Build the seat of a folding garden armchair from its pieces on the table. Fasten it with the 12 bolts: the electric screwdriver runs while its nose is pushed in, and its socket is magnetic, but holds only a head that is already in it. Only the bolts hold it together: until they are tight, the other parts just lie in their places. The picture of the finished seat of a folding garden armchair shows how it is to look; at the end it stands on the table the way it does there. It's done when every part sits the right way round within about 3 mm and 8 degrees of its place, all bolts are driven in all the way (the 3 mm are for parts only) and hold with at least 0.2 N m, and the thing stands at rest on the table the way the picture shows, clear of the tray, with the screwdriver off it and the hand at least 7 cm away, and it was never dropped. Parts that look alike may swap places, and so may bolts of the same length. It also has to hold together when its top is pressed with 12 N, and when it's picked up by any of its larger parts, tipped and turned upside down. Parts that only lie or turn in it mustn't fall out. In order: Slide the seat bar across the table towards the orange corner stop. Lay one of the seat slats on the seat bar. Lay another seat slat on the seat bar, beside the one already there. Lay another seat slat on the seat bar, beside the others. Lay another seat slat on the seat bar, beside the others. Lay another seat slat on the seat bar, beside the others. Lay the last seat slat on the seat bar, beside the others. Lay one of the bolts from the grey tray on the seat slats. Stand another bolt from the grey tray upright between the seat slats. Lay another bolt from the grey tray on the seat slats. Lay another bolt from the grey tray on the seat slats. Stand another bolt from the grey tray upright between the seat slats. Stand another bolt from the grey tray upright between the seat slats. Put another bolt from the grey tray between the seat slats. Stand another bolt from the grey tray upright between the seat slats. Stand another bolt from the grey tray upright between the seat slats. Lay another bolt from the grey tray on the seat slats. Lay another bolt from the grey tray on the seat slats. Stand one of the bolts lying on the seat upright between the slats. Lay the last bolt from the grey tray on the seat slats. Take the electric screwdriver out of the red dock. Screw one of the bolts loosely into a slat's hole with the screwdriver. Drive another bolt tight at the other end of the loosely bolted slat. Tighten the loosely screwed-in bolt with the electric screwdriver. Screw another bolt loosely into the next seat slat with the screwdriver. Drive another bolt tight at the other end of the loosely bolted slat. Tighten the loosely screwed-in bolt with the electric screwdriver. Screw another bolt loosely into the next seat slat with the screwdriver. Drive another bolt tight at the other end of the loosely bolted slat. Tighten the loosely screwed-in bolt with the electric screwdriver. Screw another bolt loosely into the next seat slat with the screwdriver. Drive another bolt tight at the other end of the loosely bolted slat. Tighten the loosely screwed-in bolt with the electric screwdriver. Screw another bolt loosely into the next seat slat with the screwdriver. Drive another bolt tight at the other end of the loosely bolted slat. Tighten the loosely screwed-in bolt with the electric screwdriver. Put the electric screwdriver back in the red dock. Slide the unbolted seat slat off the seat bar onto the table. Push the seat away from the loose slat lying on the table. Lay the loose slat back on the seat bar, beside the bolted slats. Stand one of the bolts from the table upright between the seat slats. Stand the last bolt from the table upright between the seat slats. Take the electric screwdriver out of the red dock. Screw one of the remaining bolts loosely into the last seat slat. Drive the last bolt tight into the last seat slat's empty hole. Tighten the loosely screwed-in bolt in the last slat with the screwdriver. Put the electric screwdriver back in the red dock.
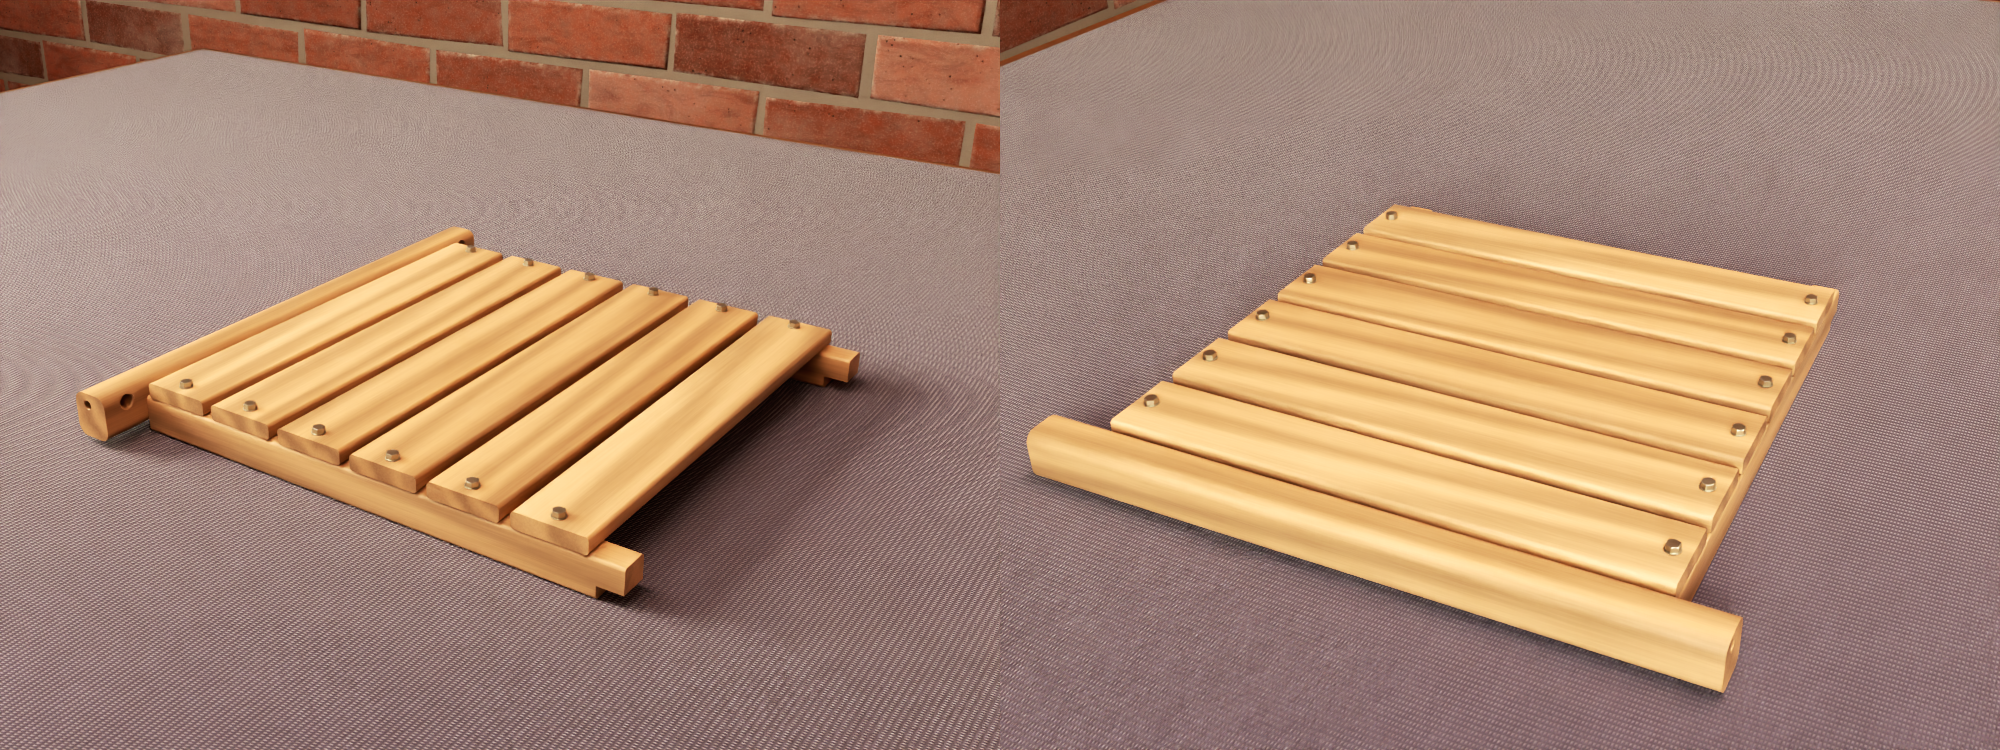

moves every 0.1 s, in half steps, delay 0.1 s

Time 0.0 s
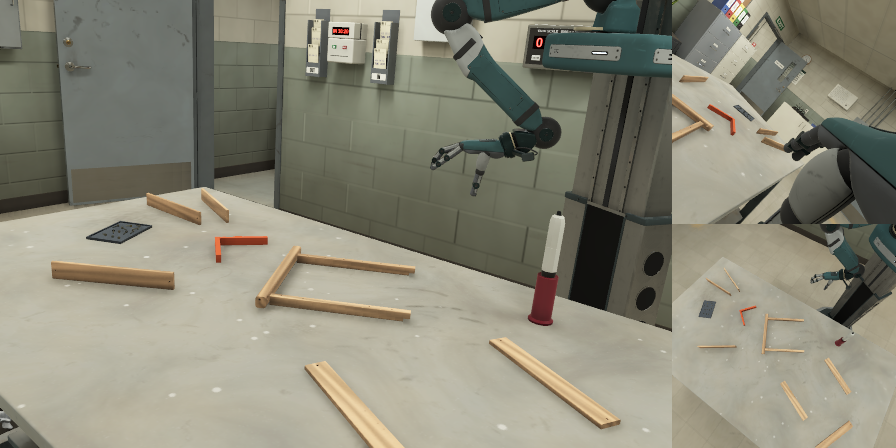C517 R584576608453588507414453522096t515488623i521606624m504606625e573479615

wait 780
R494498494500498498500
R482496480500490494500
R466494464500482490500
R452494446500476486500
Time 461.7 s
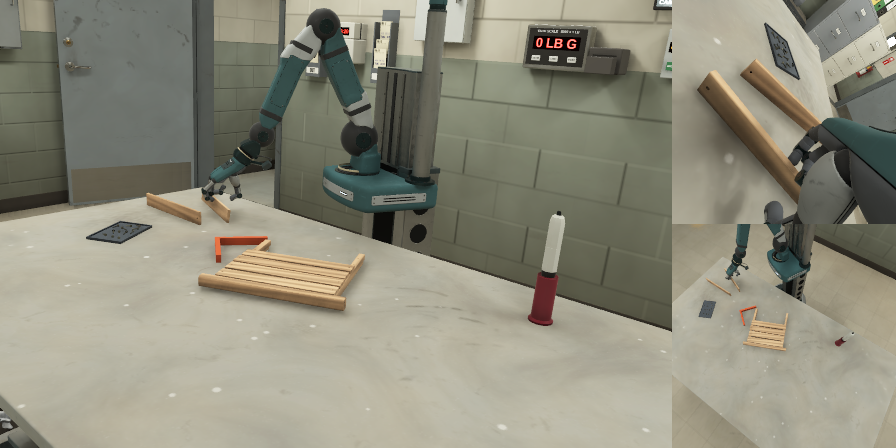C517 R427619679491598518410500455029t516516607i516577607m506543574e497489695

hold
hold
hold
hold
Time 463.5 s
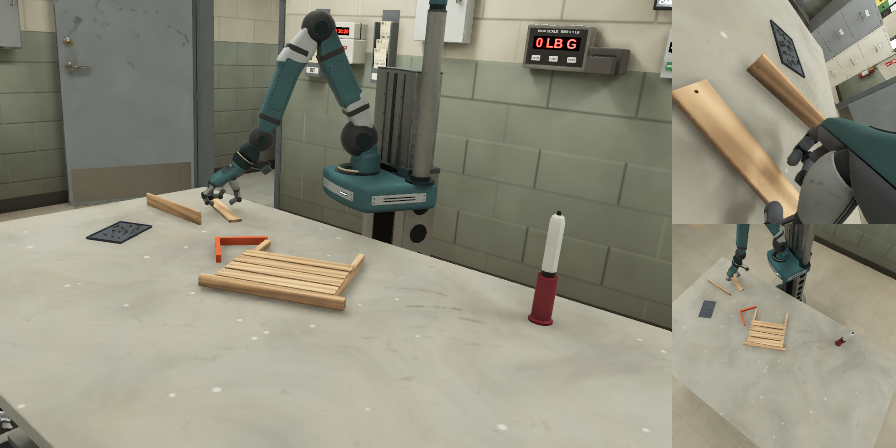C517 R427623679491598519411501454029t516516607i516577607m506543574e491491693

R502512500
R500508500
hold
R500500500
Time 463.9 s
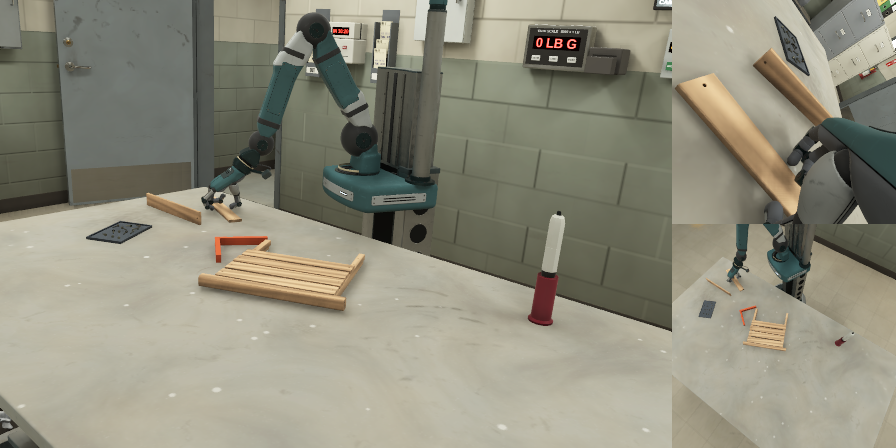C517 R427625679491598519411501454029t516516607i516577607m507543574e490492693

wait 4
R500502500
R500504500
Rt500502500i500498501
Ri500499500
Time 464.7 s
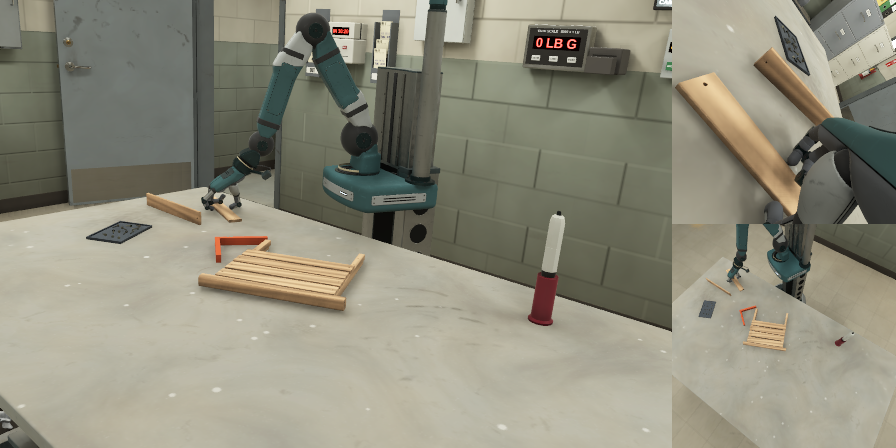C517 R427626679491598519411500454029t516516607i516577607m506543574e489492693

Rt500506499i500495499m500500498
Rt501509498i501491498m500500497
Rt501511497i502489497m500500497
Rt501509498m500500497
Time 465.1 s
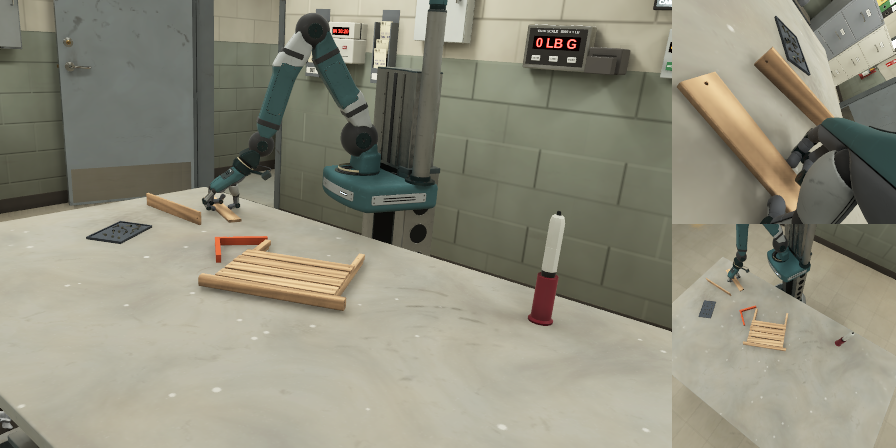C517 R427626679491598519411500454020t516522606i517571606m507543572e489492693

R500502500i501493498m500500497
Rt501506499i501494499m500500497
Rt500504499i500496500m500500497
Rt500502499i500498500m500500497
R500504500m500500497
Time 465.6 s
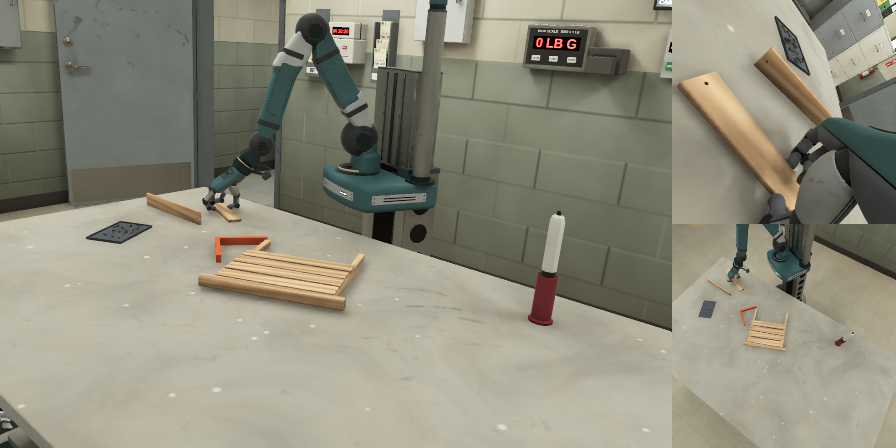C517 R427626679491598519411500454020t517523606i517571606m507543568e489492693

Rt500505499i500495499m500501498
Rt500509498i501492498m500501498
hold
R500502500t501511497i502490497m500501498
hold
hold
hold
Ri501490497
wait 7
R500496500
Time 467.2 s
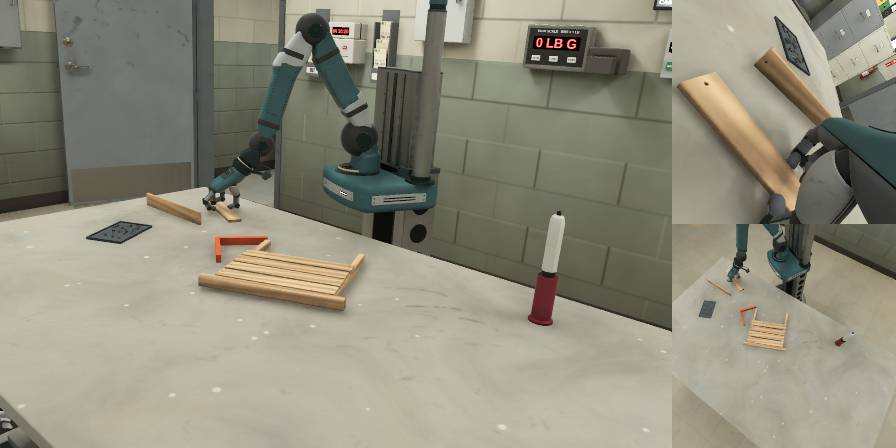C517 R427626679491598518411500454020t516523606i517571607m507545563e489492693

R500486500
R500464500
R502434500
R506420490500496500500
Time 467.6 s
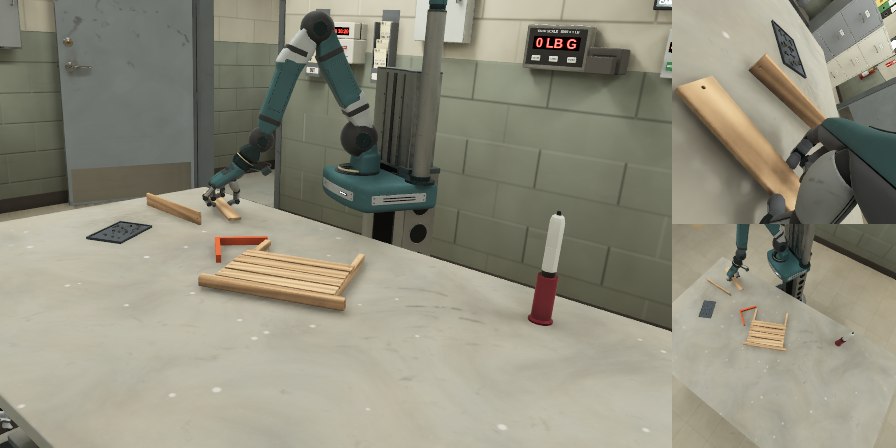C517 R427619679491598518411500454020t516523606i517571607m507545563e497489694

R512422466498492500500
R518440440498488498500
R522462418496482498500
R524480404496480498500
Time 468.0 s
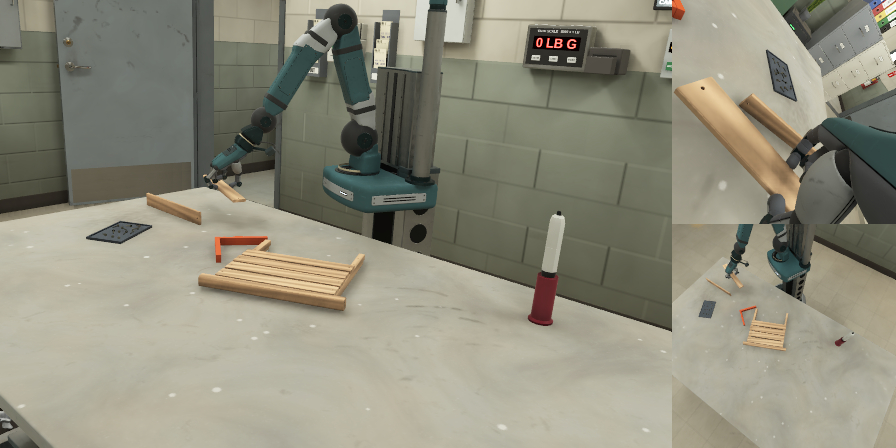C517 R431606668490598516416500446020t516523607i517571607m507545563e510484695

R522486398494480496500
R524490396494480496500
R528494398494480496500
R536498400496480496500
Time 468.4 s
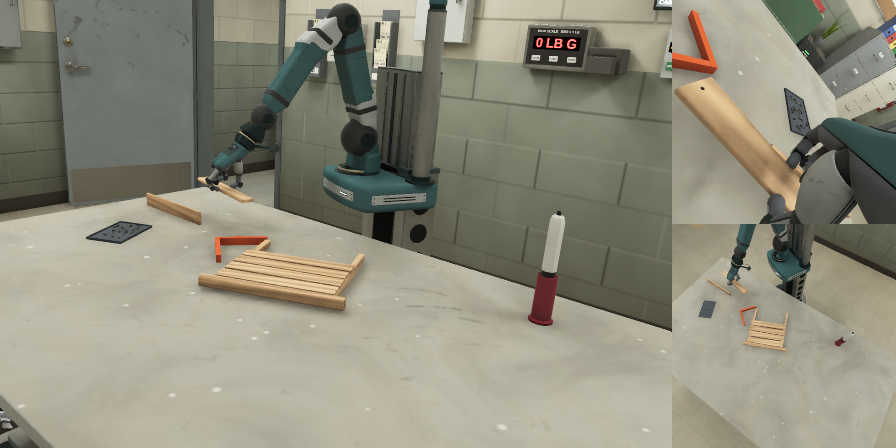C517 R435604648490599512424500435020t516523607i517571607m507545563e511485691

R542496398494480496500
R548496398494480496500
R552498402494480496500
R556502406496480496500
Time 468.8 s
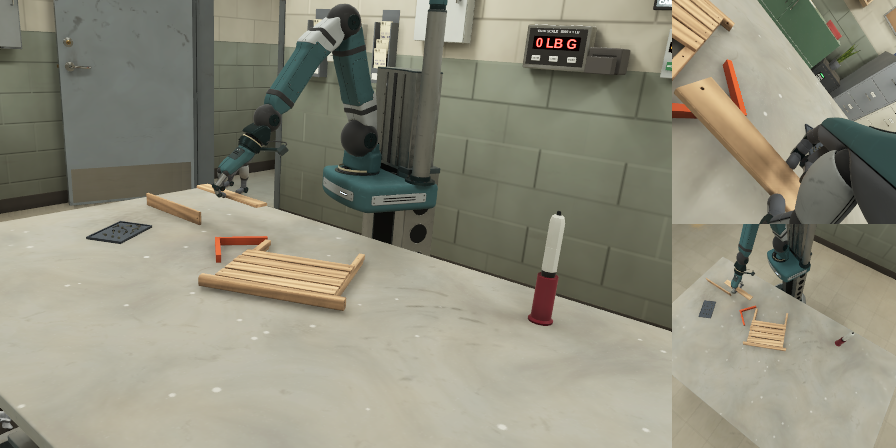C517 R442603631491599509433500426020t516523607i517571607m507545563e511485688

R562500408496480496500
R568500410496482494500
R572502416496482494500
R574504420496482496500
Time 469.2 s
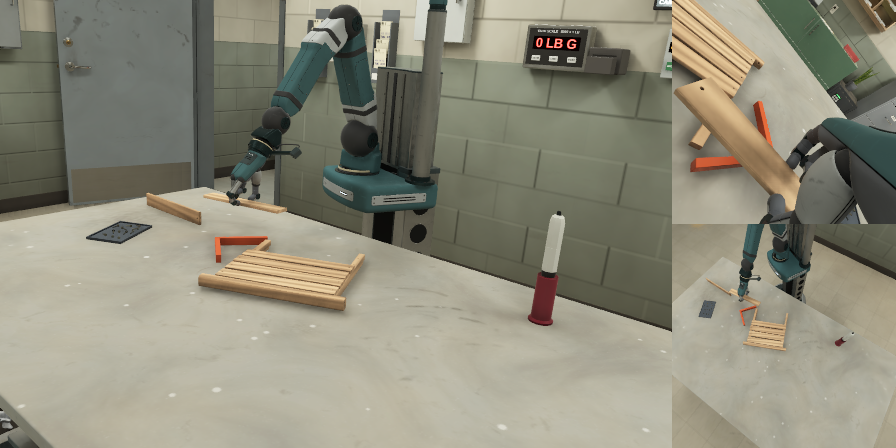C517 R454603614493600506443500418020t516523607i517571607m507545563e512486683

R578506424496482496500
R582504426496482496500
R584504428498482496500
R586506430498482494500
